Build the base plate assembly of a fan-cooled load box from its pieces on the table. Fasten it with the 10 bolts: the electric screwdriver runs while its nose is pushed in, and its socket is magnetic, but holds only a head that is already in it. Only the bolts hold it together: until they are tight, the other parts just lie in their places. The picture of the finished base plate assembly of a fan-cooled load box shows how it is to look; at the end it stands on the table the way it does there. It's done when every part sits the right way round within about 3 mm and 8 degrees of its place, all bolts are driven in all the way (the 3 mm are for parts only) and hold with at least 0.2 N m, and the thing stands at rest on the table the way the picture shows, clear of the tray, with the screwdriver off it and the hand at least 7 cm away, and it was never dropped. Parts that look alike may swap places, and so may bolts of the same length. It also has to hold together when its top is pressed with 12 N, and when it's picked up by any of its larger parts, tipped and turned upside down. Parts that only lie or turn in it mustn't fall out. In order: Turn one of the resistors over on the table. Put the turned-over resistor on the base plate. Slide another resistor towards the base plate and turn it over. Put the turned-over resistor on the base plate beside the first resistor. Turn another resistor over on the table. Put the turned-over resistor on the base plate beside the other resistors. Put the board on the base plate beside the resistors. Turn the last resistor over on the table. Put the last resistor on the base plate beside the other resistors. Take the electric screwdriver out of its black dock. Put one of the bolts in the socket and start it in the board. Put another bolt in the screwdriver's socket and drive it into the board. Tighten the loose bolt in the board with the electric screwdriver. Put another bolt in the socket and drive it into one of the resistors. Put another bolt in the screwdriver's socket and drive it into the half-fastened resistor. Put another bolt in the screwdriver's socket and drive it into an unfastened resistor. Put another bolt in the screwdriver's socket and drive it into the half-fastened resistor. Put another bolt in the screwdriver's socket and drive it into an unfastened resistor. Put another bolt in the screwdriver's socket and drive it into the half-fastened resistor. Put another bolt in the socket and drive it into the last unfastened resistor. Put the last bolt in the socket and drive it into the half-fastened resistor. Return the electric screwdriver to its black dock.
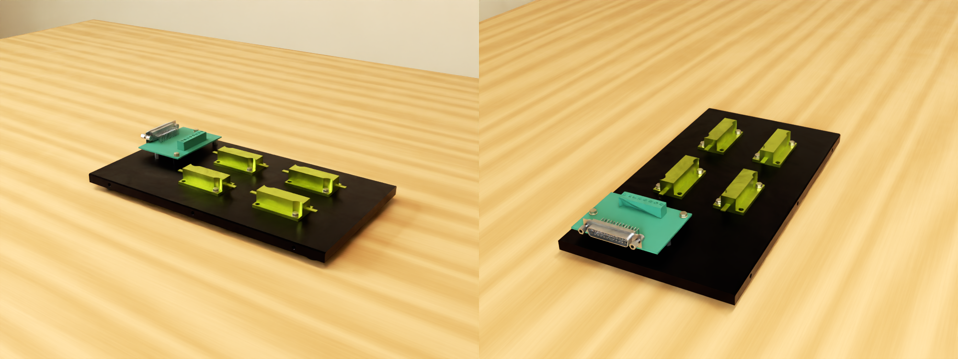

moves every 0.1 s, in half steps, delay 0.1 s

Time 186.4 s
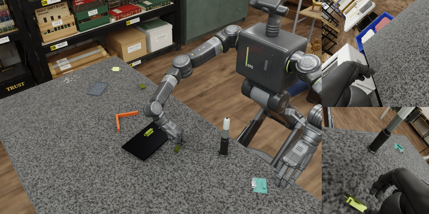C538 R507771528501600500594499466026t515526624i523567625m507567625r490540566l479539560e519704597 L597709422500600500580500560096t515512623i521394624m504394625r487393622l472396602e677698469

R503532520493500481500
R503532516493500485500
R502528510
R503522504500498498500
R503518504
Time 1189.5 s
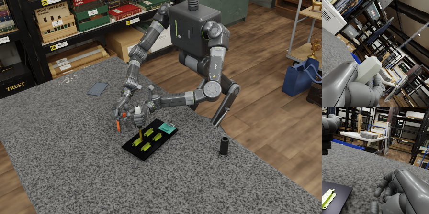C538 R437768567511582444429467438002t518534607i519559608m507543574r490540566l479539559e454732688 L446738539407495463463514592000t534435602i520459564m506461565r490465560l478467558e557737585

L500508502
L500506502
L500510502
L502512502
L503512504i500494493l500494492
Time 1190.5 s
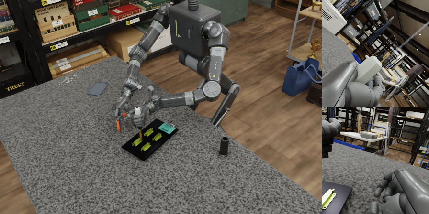C538 R437768567511582444429467438002t518534607i519559608m507543574r490540566l479539559e454732688 L446740540407496463463514592000t534435602i520459564m506461565r490465561l478467558e556737586

L502508502l500493492
Li501494493
Lr499492494
L503508504
hold
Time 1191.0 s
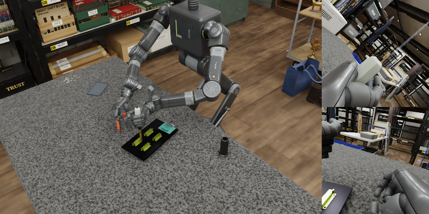C538 R437768567511582444429467438002t518534607i519559608m507543574r490540566l479539559e454732688 L446740539407496463463514592000t534435602i521459564m506461565r490465561l478467558e556737586

Ll499494492
Lm499492495
hold
hold
Ll500493492
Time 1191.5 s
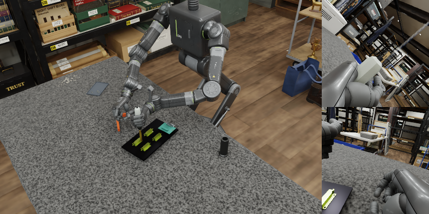C538 R437768567511582444429467438002t518534607i519559608m507543574r490540566l479539559e454732688 L446740540407496463463514592000t534435602i521459564m505461565r491465561l478467558e556737586

L502508502
hold
Li500493493
hold
hold
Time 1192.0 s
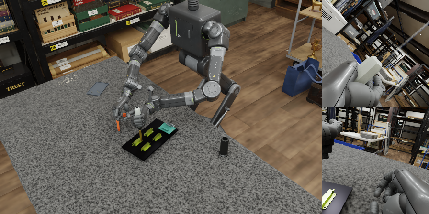C538 R437768567511582444429467438002t518534607i519559608m507543574r490540566l479539559e454732688 L446741539407496463463514592000t534435602i521459564m505461565r491465561l478467558e556738586

hold
L502508502
hold
hold
hold
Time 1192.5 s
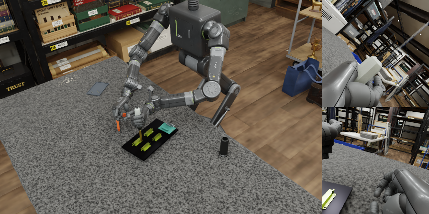C538 R437768567511582444429467438002t518534607i519559608m507543574r490540566l479539559e454732688 L446741539407496463463514592000t534435602i520459564m505461565r491465561l478467558e556738586

hold
hold
hold
L503508504
hold
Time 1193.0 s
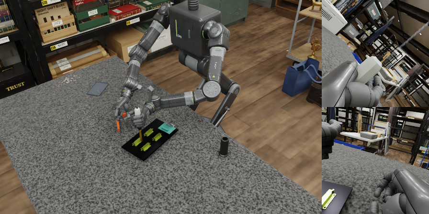C538 R437768567511582444429467438002t518534607i519559608m507543574r490540566l479539559e454732688 L446741539407497463463514592000t534435602i520459564m505461565r490465561l478467558e556738586

L502508502l500493491
hold
hold
Lm500492495
hold
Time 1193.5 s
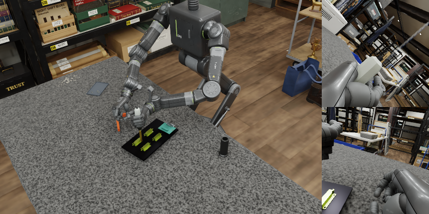C538 R437768567511582444429467438002t518534607i519559608m507543574r490540566l479539559e454732688 L446741539407497463463514592000t534435602i520459564m505461565r491465561l478467558e556738586

hold
hold
hold
hold
hold
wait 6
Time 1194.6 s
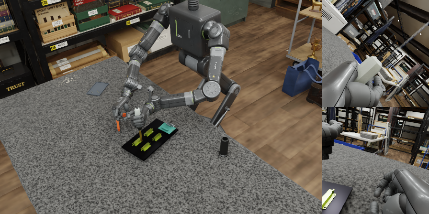C538 R437768567511582444429467438002t518534607i519559608m507543574r490540566l479539559e454732688 L446741539407497463463514592000t534435602i520459564m506461565r491465561l478467558e556738586

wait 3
L503504504
L503498504l500494491
L504492501i500494493
L504482501
L502468502e502486489
L500452502
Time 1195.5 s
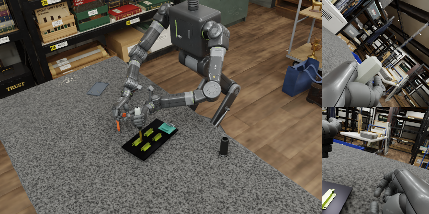C538 R437768566511582444429467437002t518534607i519559608m507543574r490540566l479539559e454732688 L446740539407496463462513592000t534435602i520459564m505461565r490465561l478467558e557738586

L501456504r498492495
L501470506
hold
L498494502
hold
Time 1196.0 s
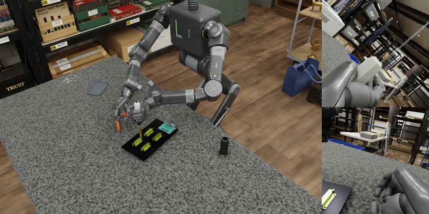C538 R437768567511582444429467438002t518534607i519559608m507543574r490540566l479539559e454732688 L446732539407495463463514592000t534435602i520459564m505461565r490465561l478467558e557735583

hold
Lr499492495l500493492
hold
hold
hold
Lr500492494
hold
L501496504
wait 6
Lr498492494
hold
Li501494493
hold
hold
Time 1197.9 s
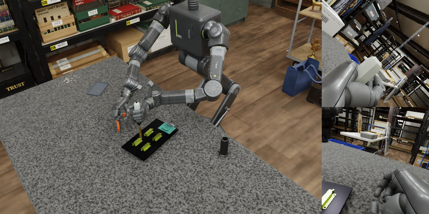C538 R437768567511582444429467438002t518534607i519559608m507543574r490540566l479539559e454732688 L446732539407495463463514592000t534435602i521459564m505461565r490465561l478467558e557735583

hold
hold
Li500493494
Lr499492495
Ll500494491
hold
hold
hold
hold
hold
Lr500492494
hold
hold
hold
hold
hold
hold
Li501494493r498492495
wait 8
Lr499492494
Ll501493492
hold
Li500493494
hold
hold
hold
R498496511500500502500 L497490509502500500500l500494492
R492496524502500502500 L495480517504502501500
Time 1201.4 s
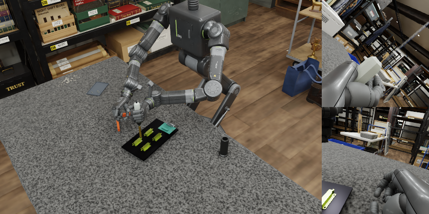C538 R437768567511582444429467438002t518534607i519559608m507543574r490540566l479539559e454732688 L446732539407495463463514592000t534435602i520459564m505461565r490465561l478467558e557735583

R475498545507504503500e469500534 L486464535511508506500
R462498563511506504500 L476452553516512510500
R452496579513506508500 L467452568520516513500e480498503
R450496589515506508500 L458462578525518516500
R447500592517506507500 L457480582525520518500
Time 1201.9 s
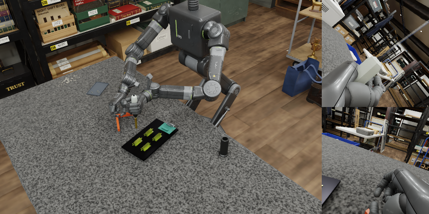C538 R430768578506586449428468438002t518534607i519559608m507543574r490540566l479539559e446732698 L441724549405492469469502595000t534435602i520459564m505461565r490465561l478467558e555735584

R440504591517508507500 L455494585527520518500i500494493r499492495e467516524
R440506591518508509500 L453500585527520518500
R444506590518508509500e468484562 L451502585525520518500
R446504590517506507500 L455504581525520516500
R442502591517506507500 L458504574523518514500
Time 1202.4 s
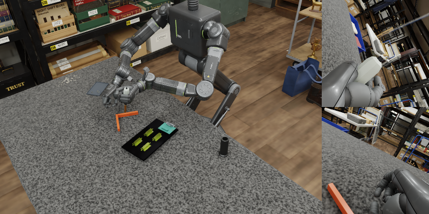C538 R415770602496593462426472438002t518534607i519559608m507543574r490540566l479539559e437731715 L429722570403482483488476596000t534435602i520459564m505461565r490465561l478467558e547739590

R442504591517508507500 L469504554518514511500e475508522
R442506589517508507500 L482504536511508506500l500494492
R444506589517508507500e481476554 L494502513
R446506590517508507500 L499500506502502500500
R446504588517508507500 Lm499491496
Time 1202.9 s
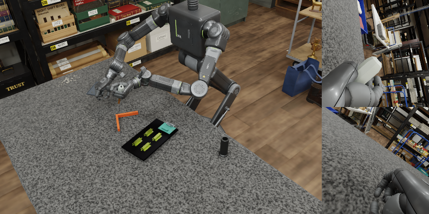C538 R399772625488597477424477439002t518534607i519559608m507543574r490540566l479539559e431726730 L422724583404475490500462593000t534435602i520459564m505461565r490465561l478467558e541742596

R444506589519508507500
R443506585517508505500
R441508585517508505500e492476540
R443510585517508507500 Lm500492495
R444508589519508507500
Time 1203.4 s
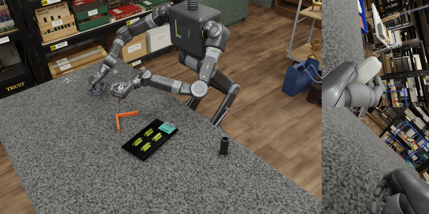C538 R384774647482598493421481442002t518534607i519559608m507543574r490540566l479539559e429721743 L422724583404475490500462593000t534435602i520459564m505461565r490465561l478467558e541742596

R448508586517506505500
R451508581515506506500
R466508561511504504500
R478504540509504503500 Li501494493r499492494
R491500518504502501500
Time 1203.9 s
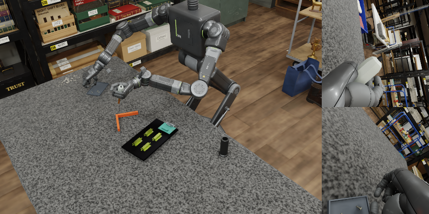C538 R371777668477597507419485444002t518534607i519559608m507543574r490540566l479539559e429717752 L422724583404475490500462593000t534435602i520459564m505461565r490465561l478467558e541742596

hold
R502498502 Lm500492495
hold
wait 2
Ll500494491
hold
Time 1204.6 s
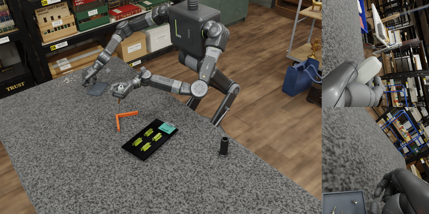C538 R369777671477597509418486444002t518534607i519559608m507543574r490540566l479539559e429717752 L422724583404475490500462593000t534435602i521459564m505461565r490465561l478467558e541742596

hold
hold
Lm500492495
Li500493494
hold
R502496500
hold
hold
hold
hold
Ll501493492
hold
hold
hold
hold
Ll500494492
Lm499492495
hold
Li500494493
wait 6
Lm500492495
Li501494493
Ll500494492
hold
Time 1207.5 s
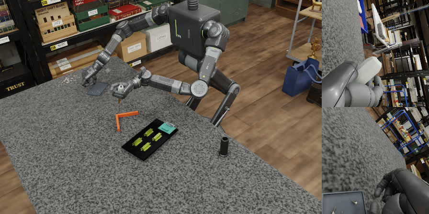C538 R369777671477597509418486444002t518534607i519559608m507543574r490540566l479539559e429717752 L422724583404475490500462593000t534435602i521459564m505461565r490465561l478467558e541742596

hold
hold
hold
hold
hold
hold
Li500493494
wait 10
Ll500493492
hold
hold
Lr499492495
R506502497
R509512494 Li501494493
R512526490500498500500e500508490
R516538485500496502500
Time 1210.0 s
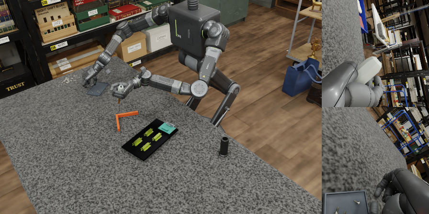C538 R370779670477597509418486444002t518534607i519559608m507543574r490540566l479539559e429718752 L422724583404475490500462593000t534435602i521459564m505461565r490465561l478467558e541742596

R514536486500496502500
R513532492
R506520499
R506512499
R504508497
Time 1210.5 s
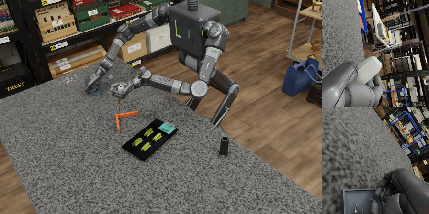C538 R372788668476597509420486442002t518534607i519559608m507543574r490540566l479539559e430721749 L422724583404475490500462593000t534435602i521459564m505461565r490465561l478467558e541742596

R504508497 Lr499492494
R504512499 Li500493493l500494491
R502512500
R502512500t501502501i500496500
Rt501503502i500495500
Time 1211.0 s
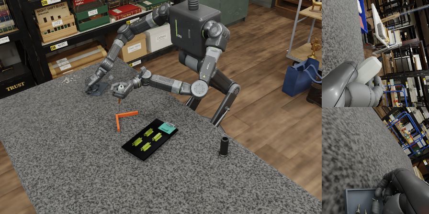C538 R373788668476597509420485442001t516535605i519559608m507543574r490540566l479539559e431722748 L422724583404475490500462593000t534435602i520459564m505461565r490465561l478467558e541742596

Ri500495500
R502510502502500500500i500495500
Rt501501501
hold
R505510503t501498501i500499500
